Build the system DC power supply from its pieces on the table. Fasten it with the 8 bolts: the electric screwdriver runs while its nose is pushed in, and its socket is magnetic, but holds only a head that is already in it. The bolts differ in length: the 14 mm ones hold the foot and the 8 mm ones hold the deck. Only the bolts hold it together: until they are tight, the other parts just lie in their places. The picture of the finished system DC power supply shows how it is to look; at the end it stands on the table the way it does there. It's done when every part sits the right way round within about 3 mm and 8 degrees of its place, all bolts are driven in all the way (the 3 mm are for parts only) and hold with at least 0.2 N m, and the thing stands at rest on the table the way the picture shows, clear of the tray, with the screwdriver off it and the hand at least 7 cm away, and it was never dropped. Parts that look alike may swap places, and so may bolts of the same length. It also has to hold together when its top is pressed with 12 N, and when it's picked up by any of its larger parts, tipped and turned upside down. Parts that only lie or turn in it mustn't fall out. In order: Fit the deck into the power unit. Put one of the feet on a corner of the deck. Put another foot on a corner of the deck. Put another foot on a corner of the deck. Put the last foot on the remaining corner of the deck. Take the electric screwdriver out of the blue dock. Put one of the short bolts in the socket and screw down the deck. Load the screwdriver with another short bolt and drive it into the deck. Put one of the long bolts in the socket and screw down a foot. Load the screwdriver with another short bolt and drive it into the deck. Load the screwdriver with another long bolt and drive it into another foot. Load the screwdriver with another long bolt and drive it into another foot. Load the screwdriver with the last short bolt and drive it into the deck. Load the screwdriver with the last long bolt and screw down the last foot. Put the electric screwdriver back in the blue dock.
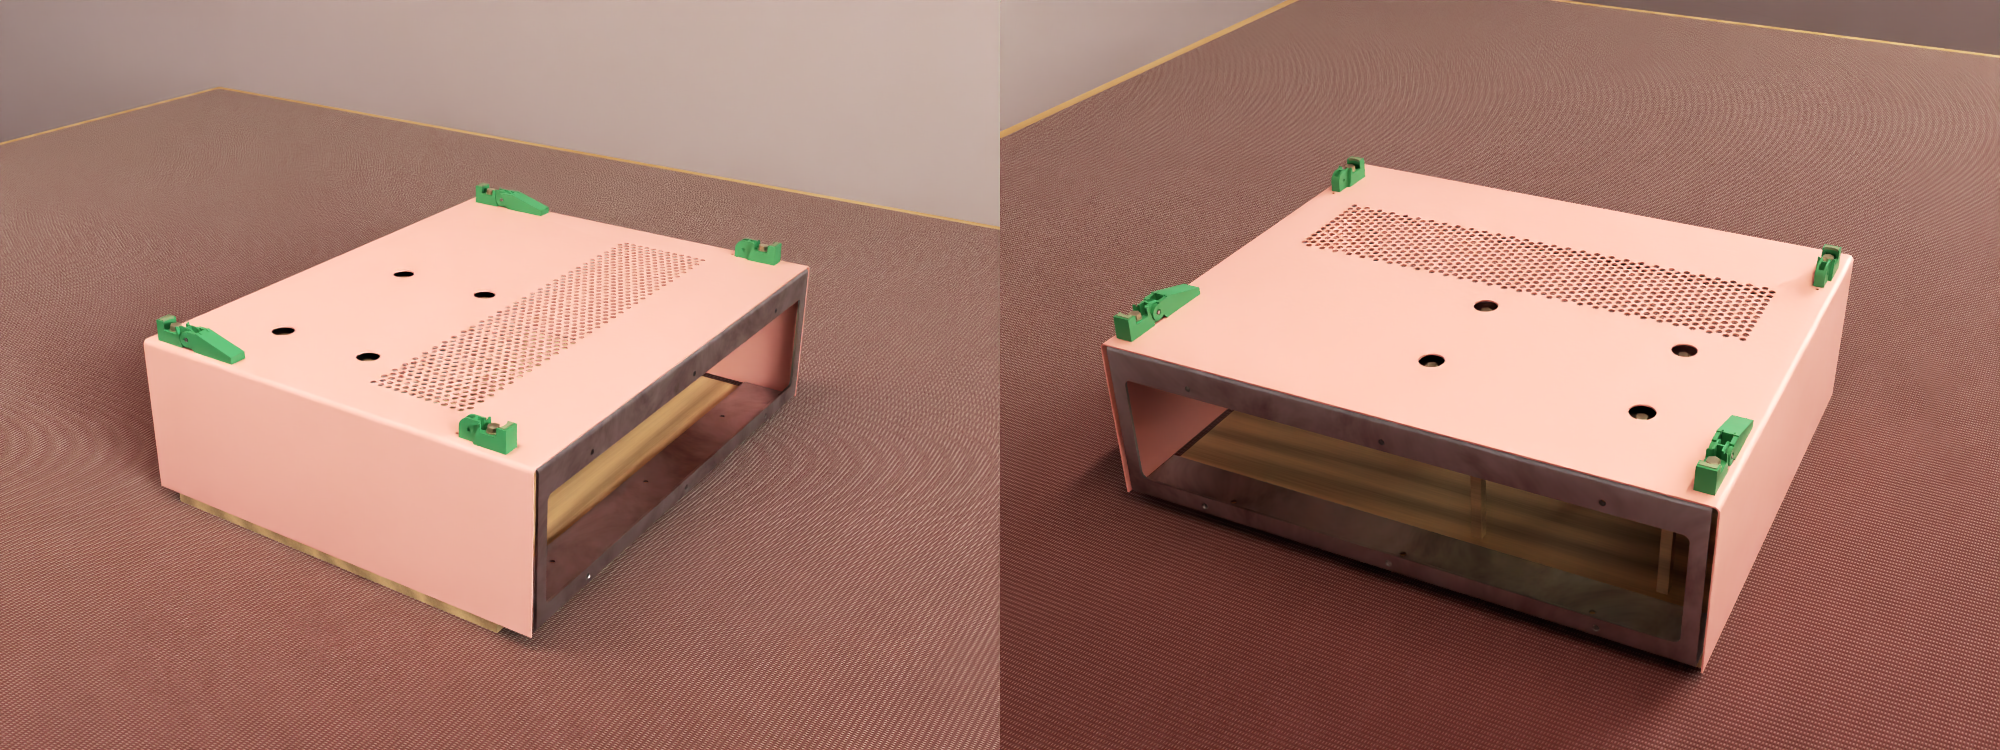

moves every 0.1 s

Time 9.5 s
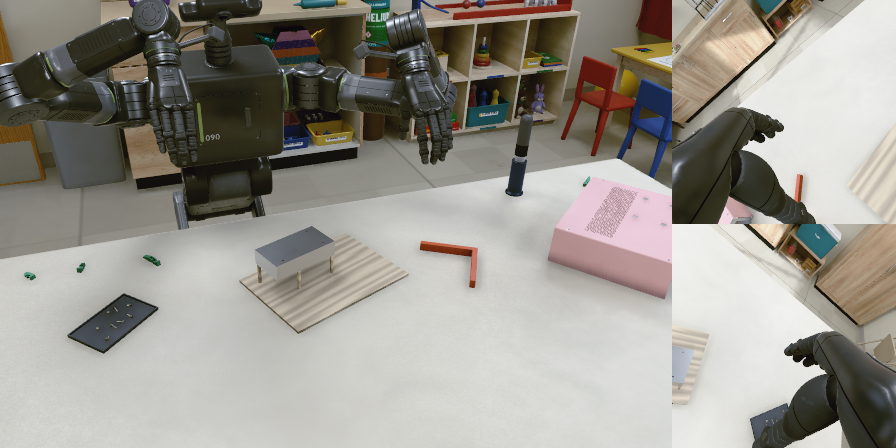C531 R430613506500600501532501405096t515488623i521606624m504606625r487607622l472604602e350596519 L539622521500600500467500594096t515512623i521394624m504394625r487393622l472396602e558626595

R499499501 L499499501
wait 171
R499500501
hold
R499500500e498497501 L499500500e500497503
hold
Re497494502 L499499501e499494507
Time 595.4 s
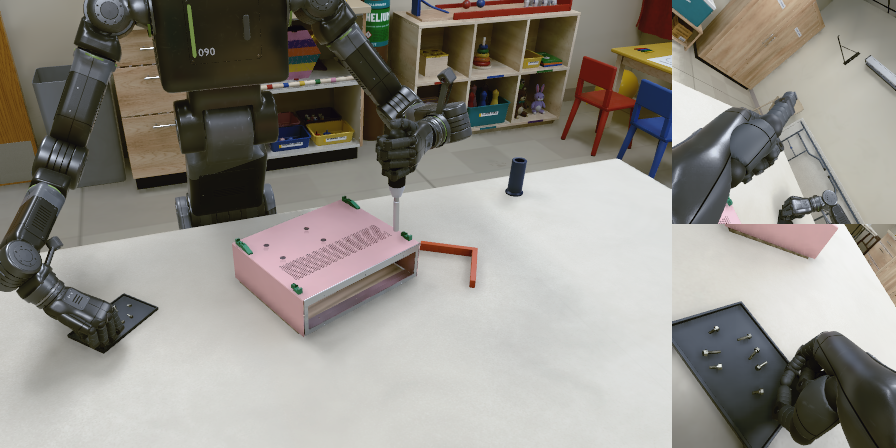C531 R386699466502600507600499493000t517539606i519553607m506543569r490541562l478540556e355638535 L513610496401500485485499599000t566405579i522452581m505457578r489459577l470446580e540633600

R499499501
R499495501499500500500m500500501
R499490501497500501500
R499486501494500501500
R500488501494500500500
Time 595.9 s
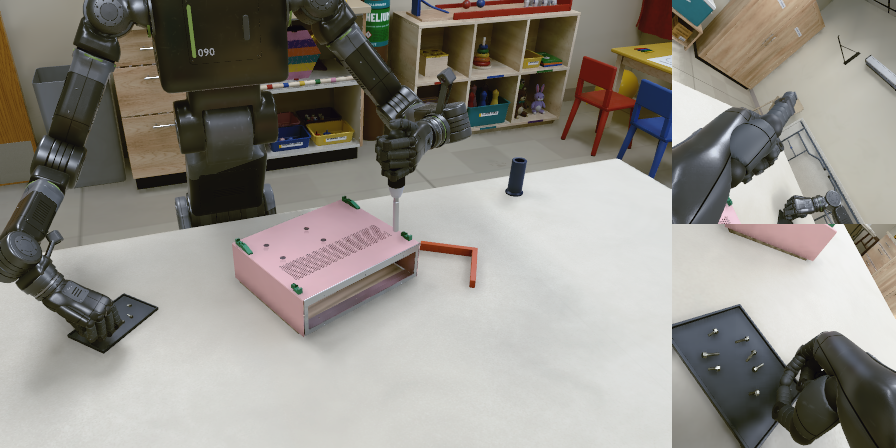C531 R386696466501600502600500493000t517539606i519553608m506543570r490541562l478540556e353639538 L512610496401501485485499599000t566405579i522452581m505457578r489459577l470446580e539634600

hold
R500498500
hold
hold
hold
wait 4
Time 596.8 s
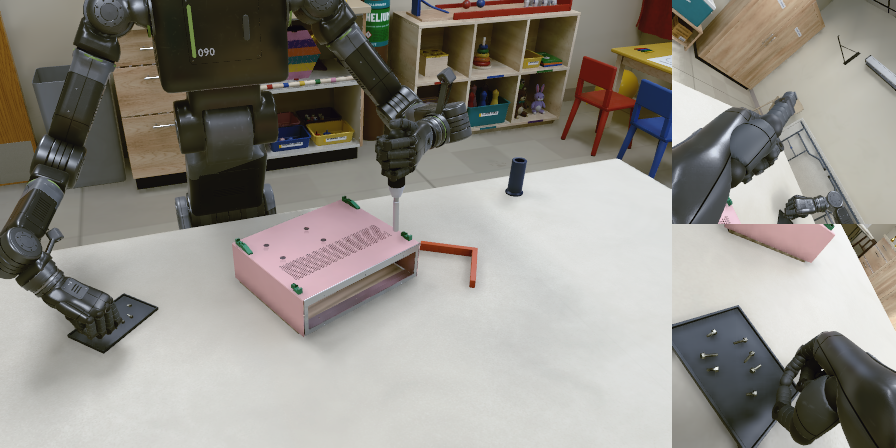C531 R386695466501600500600499493000t517539606i519553608m506543570r490541562l478540556e353639539 L512610496401501485485499599000t566405579i522452581m505457578r489459577l470446580e539634600

hold
hold
Rt501501499
Ri500499500
hold
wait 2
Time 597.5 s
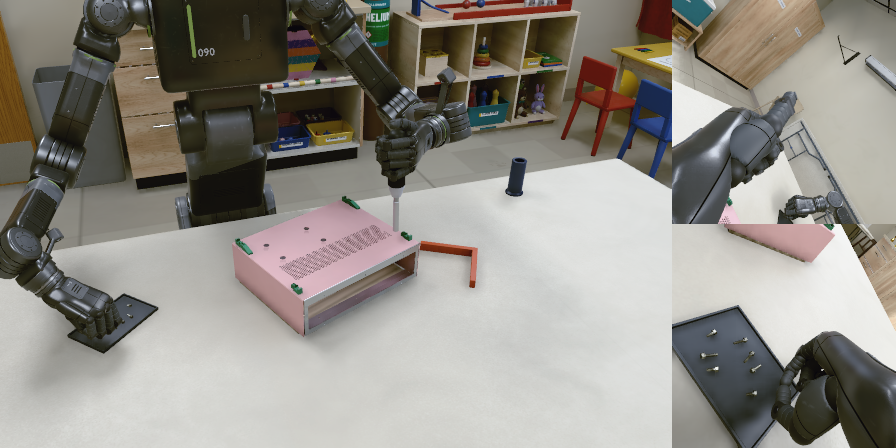C531 R386695466501600500600499493000t518539606i519553608m506543570r490541562l478540556e353639539 L512610496401501485485499599000t566405579i522452581m505457578r489459577l470446580e540634600

Ri500498499
hold
hold
hold
hold
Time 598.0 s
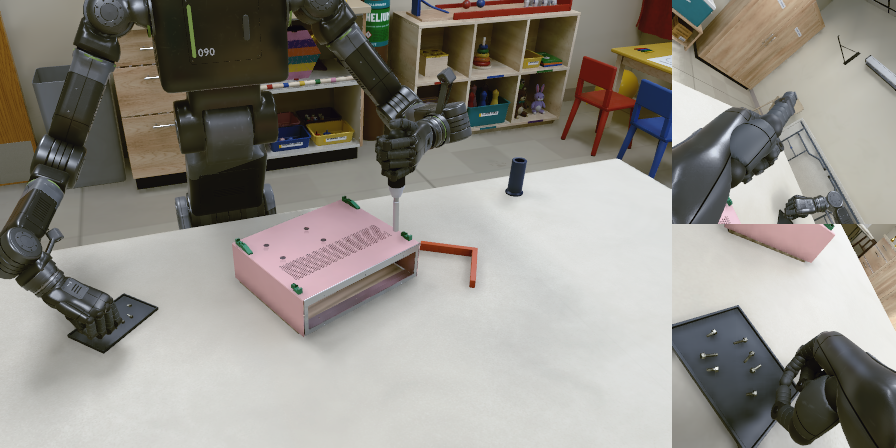C531 R386695466501600500600499493000t518539606i519552608m506543570r490541562l478540556e353639539 L512610496401501485485499599000t566405579i522452581m505457578r489459577l470446580e539634600

hold
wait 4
Rt499501500
hold
hold
hold
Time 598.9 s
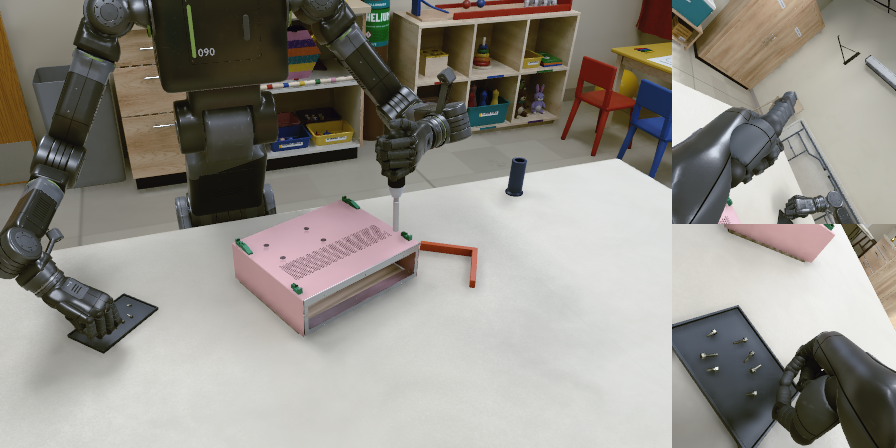C531 R386695466501600500600499493000t517539606i519552608m506543570r490541562l478540556e353639539 L512610496401501485485499599000t566405579i522452581m505457578r489459577l470446580e539634600

hold
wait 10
Rt501501499
hold
hold
hold
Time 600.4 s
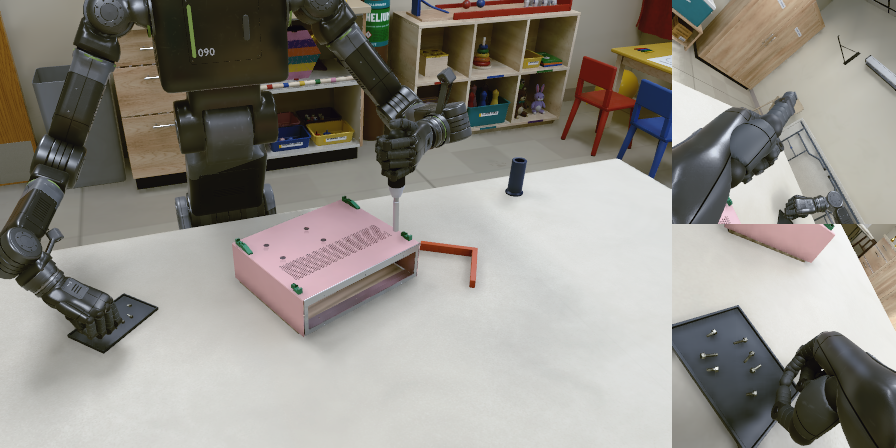C531 R386695466501600500600499493000t518539606i519552608m506543570r490541562l478540556e353639539 L512610496401501485485499599000t566405579i522452581m505457578r489459577l470446580e539634600

L498500501501501498500
L492504500504502496500
L485509500507504494500
L478514501510506492500
L473518501513507490500
